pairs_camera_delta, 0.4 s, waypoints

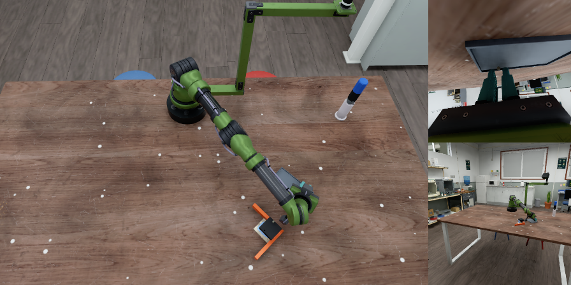R 327 163 1061, 38 -22 90, -85 -46 25, 14. Camera 1013, 2 -51 -86

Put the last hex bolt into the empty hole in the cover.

position x=+0 y=+2 z=+2 rotation rx=+0.1 ry=+0.1 rz=+0.0
